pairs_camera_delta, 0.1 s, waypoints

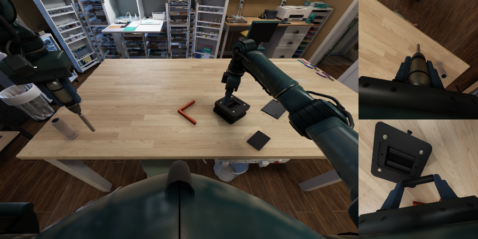R 227 -106 602, 0 67 74, -34 70 -63, 67. L -319 -56 363, 1 67 74, -94 26 -22, 33. Base. Head 0 48. Camera 1270, 0 -67 -74

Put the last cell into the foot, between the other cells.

R: position x=+28 y=-13 z=+4 rotation rx=+0.3 ry=+12.4 rz=+13.7 grip=-9 | L: position x=+0 y=-1 z=-1 rotation rx=+0.0 ry=+0.0 rz=+0.3 grip=-33 | base forward=+0 left=+0 turn_left=+0.0
